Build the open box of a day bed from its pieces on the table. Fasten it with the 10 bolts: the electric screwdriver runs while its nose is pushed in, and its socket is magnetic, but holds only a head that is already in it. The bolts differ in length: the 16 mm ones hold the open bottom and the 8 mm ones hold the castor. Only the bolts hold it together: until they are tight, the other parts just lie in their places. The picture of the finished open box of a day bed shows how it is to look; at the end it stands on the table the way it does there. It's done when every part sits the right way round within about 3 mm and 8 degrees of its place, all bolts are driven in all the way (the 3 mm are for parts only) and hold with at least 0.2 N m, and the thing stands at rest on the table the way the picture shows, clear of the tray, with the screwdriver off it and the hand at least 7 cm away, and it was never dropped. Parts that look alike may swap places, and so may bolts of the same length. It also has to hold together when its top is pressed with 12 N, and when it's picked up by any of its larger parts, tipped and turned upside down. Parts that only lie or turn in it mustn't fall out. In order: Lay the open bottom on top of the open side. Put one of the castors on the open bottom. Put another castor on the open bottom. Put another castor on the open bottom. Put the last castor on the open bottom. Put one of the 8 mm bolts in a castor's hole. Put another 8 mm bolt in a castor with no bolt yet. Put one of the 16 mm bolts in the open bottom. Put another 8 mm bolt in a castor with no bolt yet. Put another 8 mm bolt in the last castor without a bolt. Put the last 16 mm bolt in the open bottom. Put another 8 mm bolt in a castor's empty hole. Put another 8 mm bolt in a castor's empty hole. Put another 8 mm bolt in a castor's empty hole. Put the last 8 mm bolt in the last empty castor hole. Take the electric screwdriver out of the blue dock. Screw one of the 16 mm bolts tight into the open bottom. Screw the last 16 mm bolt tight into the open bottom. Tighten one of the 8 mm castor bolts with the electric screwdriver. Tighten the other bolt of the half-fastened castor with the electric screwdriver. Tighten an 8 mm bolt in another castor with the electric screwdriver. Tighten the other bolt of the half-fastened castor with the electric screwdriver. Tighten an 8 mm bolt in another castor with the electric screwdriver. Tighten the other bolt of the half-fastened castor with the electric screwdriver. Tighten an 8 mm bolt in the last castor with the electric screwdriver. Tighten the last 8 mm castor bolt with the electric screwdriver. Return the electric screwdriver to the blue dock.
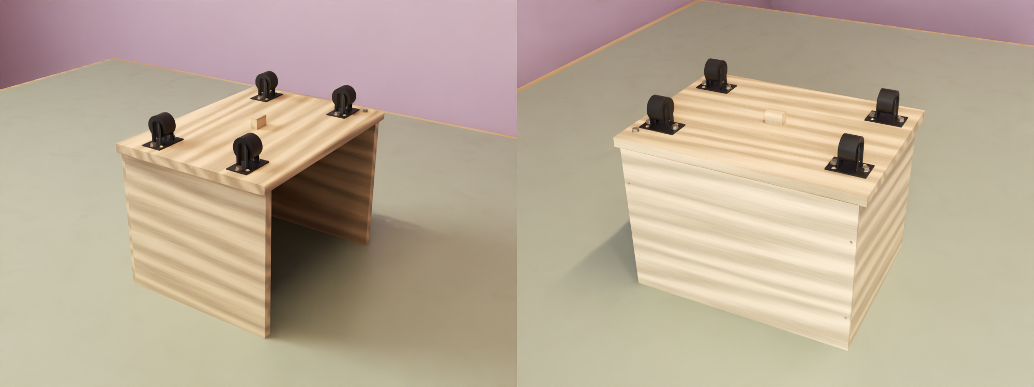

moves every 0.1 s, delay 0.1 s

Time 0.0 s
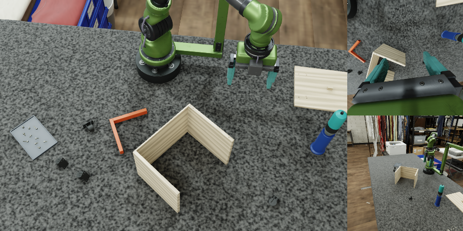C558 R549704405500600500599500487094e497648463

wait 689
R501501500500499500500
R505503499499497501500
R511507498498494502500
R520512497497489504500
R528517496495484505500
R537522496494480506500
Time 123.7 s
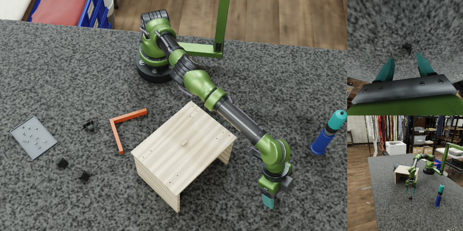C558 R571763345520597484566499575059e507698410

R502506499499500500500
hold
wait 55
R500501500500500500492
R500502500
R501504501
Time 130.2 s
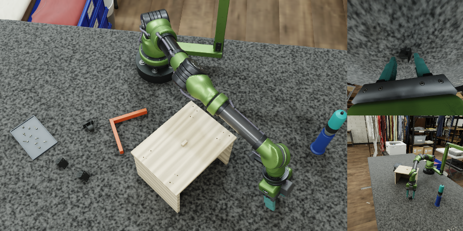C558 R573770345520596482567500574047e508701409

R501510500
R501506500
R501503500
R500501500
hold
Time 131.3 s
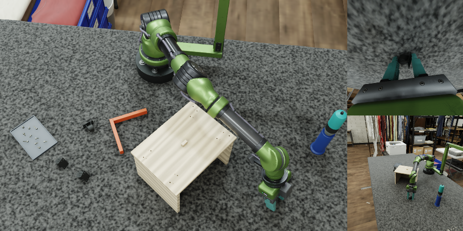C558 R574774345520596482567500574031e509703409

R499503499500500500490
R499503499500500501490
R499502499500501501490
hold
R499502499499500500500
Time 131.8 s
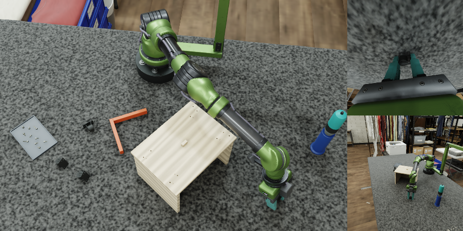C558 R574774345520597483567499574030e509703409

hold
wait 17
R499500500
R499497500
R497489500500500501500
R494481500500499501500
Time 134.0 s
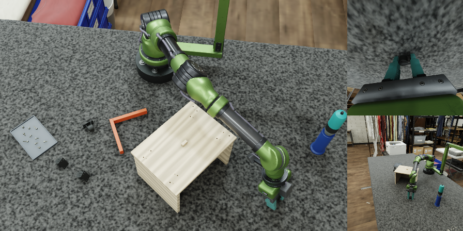C558 R573774345520596482567500574030e509703409

R487473501499499502500
R481466502499499503500
R473462502500499504500e481473505
R466461502500500505500
R462461503500501505500
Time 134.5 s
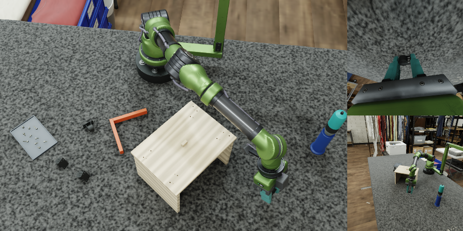C558 R565758346516597481566504575030e502691411

R459463503500503505500
R456466504501504504500
R455468505501505503500
R455469506501507502500e474477515
R455470506501508502500
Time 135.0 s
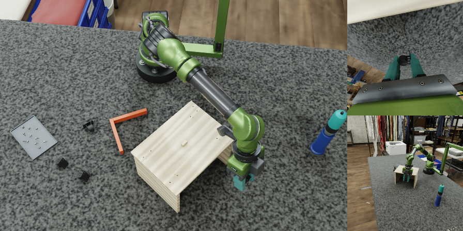C558 R543739348508598480569509571030e489675418

R453475508501509501500
R452480510501510500500
R450487511500511500500
R449492513500512499500
R449495515499513497500e473483529
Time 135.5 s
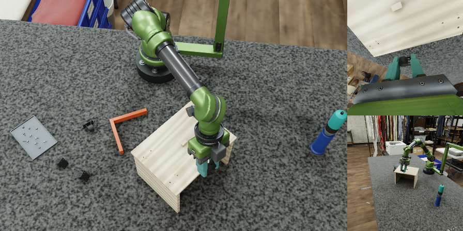C558 R517727352503598480581509558030e475663430

R451495518499514496500
R453497520499515495500
R457499520499514495500
R464504518499512496500
R473508515499509497500
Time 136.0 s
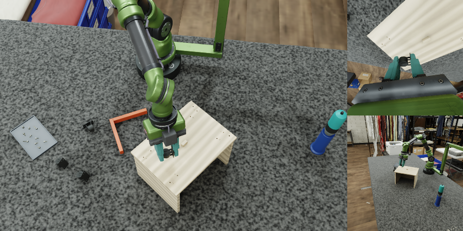C558 R491725362506597477594503535030e465654447

R484513509499506498500
R492515504499503498500
R497513501
R500509500500500500500
R500505500
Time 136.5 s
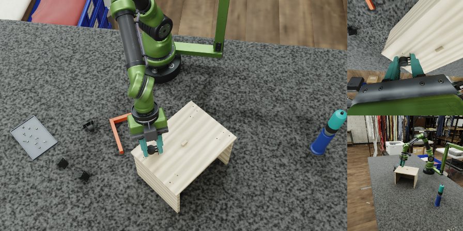C558 R483731366507596474597500526030e463652453

R500503501
R500504501
hold
hold
hold
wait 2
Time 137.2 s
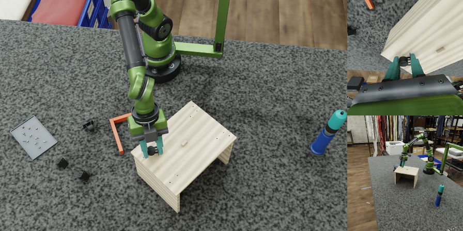C558 R483732366507596474597500526030e463652453

hold
hold
hold
hold
R501503501501500500523
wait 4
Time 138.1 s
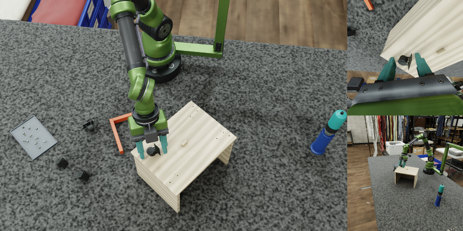C558 R483733366507596474597499526053e463652452

hold
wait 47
R499497500
R499494500
R499489501502502499500
R499485503504505497500
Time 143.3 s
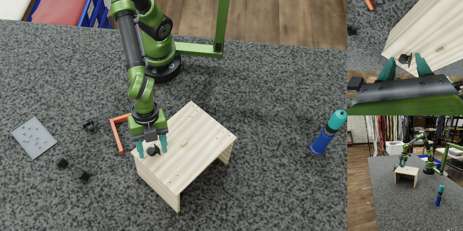C558 R483731366507596475597499525053e463652453

R497483505508508493500
R496484507512512490500
R496488509516516488500e487508489
R497491510518519486491
R498493510520520485500
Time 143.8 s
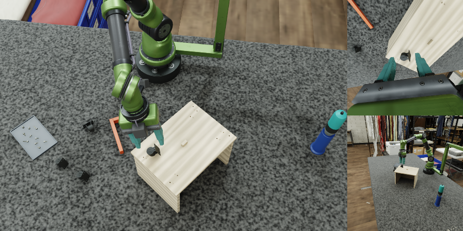C558 R481723370520598492598480502053e460653451

R500495510521519484500
R501496509521518484500
R502496507521518485500
R502496505522518485500
R503496503523517485500
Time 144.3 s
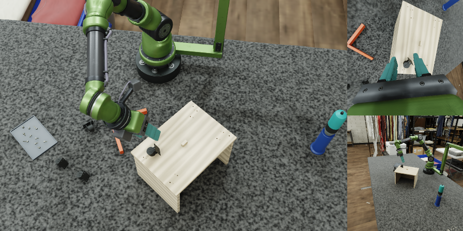C558 R482720375549586517582462457044e453660443

R503497501523516485500
R503496498523516485500
R501496496523515485500
R500496494523515484500e484524486
R499497492524514484500
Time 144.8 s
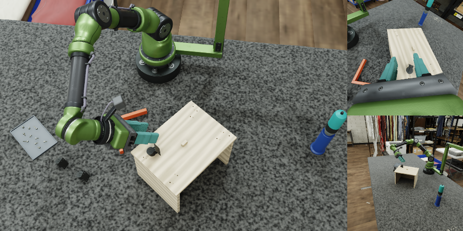C558 R483718374576557530553470421044e446671434

R498498490524513485500
R497502488522512486500
R496506488519511487500
R496510490514508490500
R498511494509505494500
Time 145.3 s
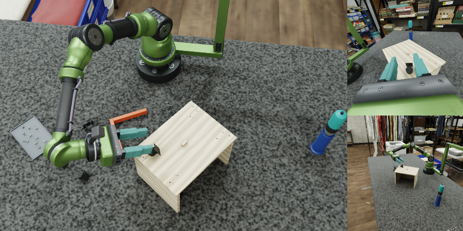C558 R481719368594523527528495404044e439684427

R499509497504502497500
R500506499
R500503500500500500500
hold
hold
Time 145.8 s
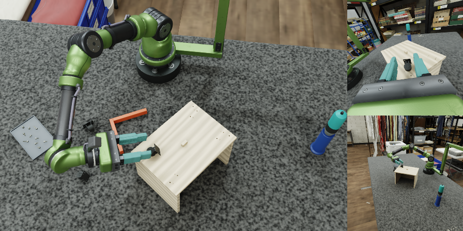C558 R481722367595517525526499403044e438688425

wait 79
R500501500500500500492
R501503500500501500500
R502505500500502500500
R504509500500503501500
R506513500500504501496
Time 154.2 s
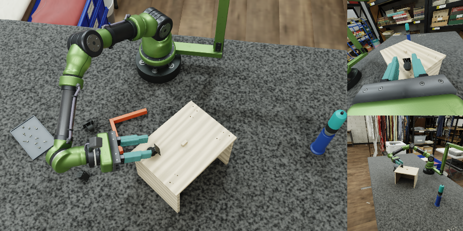C558 R481724367596518523524499403036e438688426

R507514501500504500500
R505513501
R503510501
R502506500
hold
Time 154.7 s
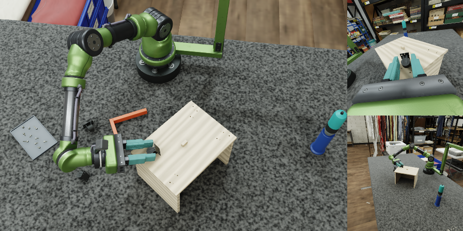C558 R484730367597518519519500402032e438687426

hold
R500500500500501501468
hold
R500500500500500500500
hold
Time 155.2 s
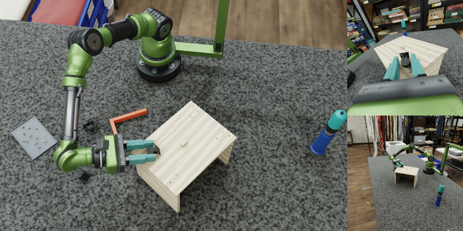C558 R484730367597519518519500402032e439687426

hold
hold
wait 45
R500497500
R501494501500500501500
R504491501501499503500
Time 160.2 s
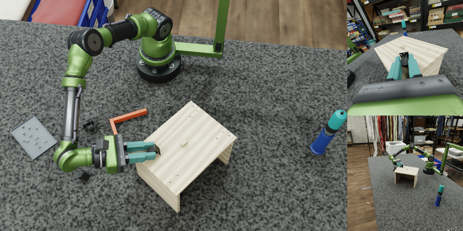C558 R484730367597518519519500402021e439687426

R508489501501497507500
R513488503501495512500
R516490505501493518500
R518493506500491523500
R518494506499490526500
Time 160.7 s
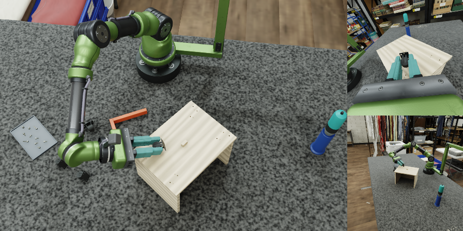C558 R489725368590535525525505403021e446679427

R514496505498490528500
R509497503496490528500
R504498501494490527500
R500499499492489527500
R497499496490489526500
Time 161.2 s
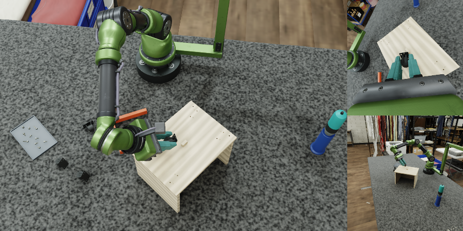C558 R496722371556575536537516409021e462669427

R495499492489489525500
R494499488487489525500
R495500485485488524500e519492505
R497500482484488522500
R498500480482488521500
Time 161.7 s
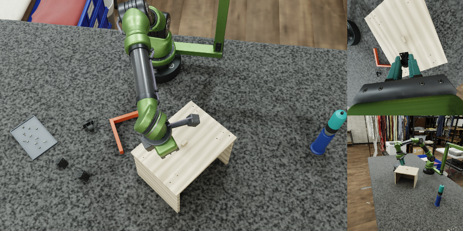C558 R493722366508597523548516414021e475664429

R501499478481488520500
R504499476480488518500
R507500476480488516500
R509502478481488513500
R509506482484490510500
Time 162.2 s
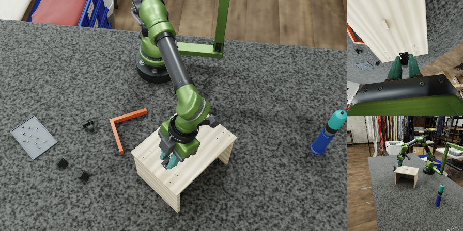C558 R495722354472595486562507422021e483659434

R507509488488493507500
R504512493493495503500
R502512496497497501500
R501509499
R500506500
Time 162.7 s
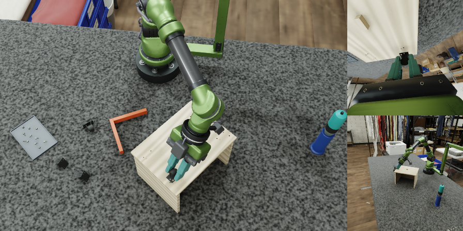C558 R498727348465587464571500430021e486658436

hold
R500501500
hold
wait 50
R500502500499501501500
R499505500499501502500
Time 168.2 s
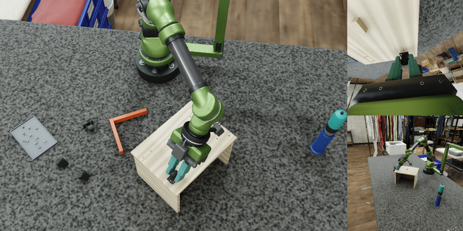C558 R498729348465587465571500430021e486658436

R499505500499500502500
R500504500
R500502500500500501500
R500502500
R500502500
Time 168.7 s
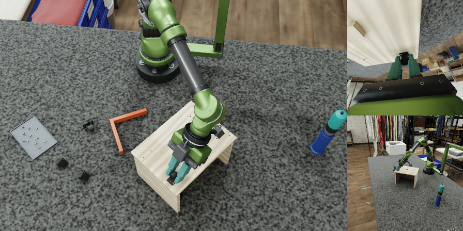C558 R498731348463585464571501430021e487659435

R500502500
R500502500
hold
hold
hold
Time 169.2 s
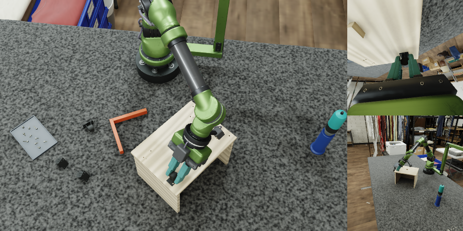C558 R498731348462585464571502429021e487659435

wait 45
R500501500500500499514
R500501500500500499513
hold
hold
hold
hold
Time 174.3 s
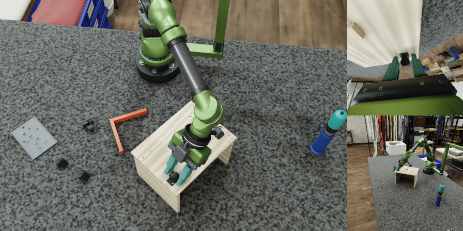C558 R498732348463585464571501429034e487659435

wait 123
R500499500
R500496501
R500492501
R501486501
R500480501501500501500
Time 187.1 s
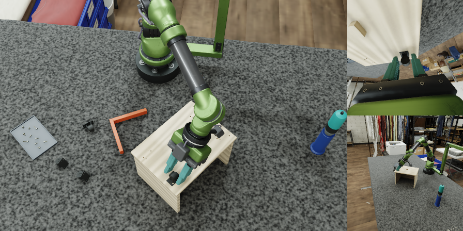C558 R498730348463585464571501429034e486658436

R496474502503498502500
R490472504506496503500
R481474507511494505500
R472480510516491507500
R464490513520489509500
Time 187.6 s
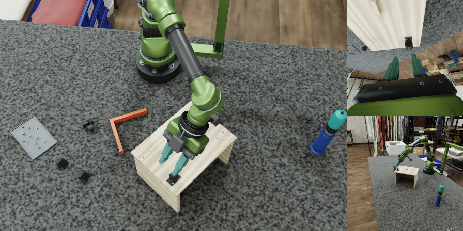C558 R494717350461587470574511434034e486657438

R460499517523487509510e489503495
R459507520525486508500
R460510523526486506500
R460513525527486505500
R461514528527486503500
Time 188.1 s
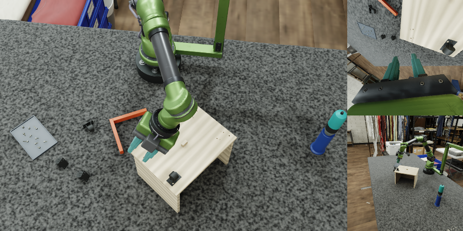C558 R473717359452588496583544465038e481658436

R462517531526486501500
R464519532526487500500
R465523533526488499500
R466527533525489497500
R469530533524490495500
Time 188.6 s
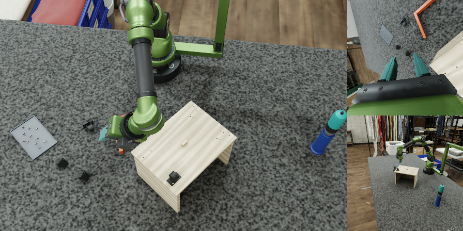C558 R452726376448581525585551511044e476659435

R471531533523491494500
R473533534522492494500
R475534534522493493500
R476534535521493492500e481513489
R477534534520494491500
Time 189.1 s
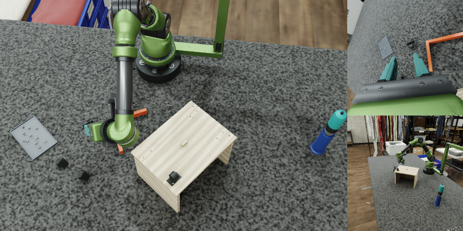C558 R437744394450571550585530543044e469663431

R481534530517495491500
R486532524514496492500
R490526518510498495500
R494519511507499497500
R496512505503499498500
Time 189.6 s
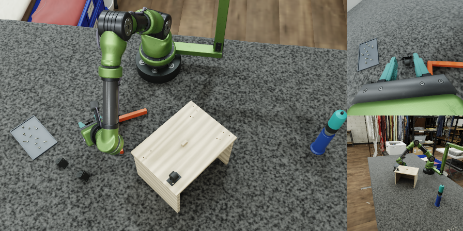C558 R427761409455560565583503555044e461671425

R498507501
hold
hold
hold
hold
hold
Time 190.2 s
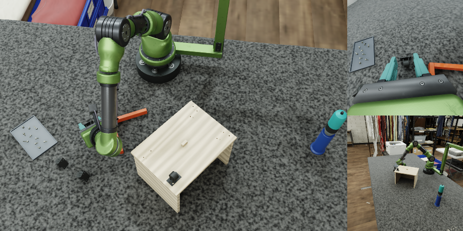C558 R426764410455559567583500556044e460673424

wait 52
R500501500500500500492
R500504500
R499508501500500500488
R498512501
R498515502
R498514502
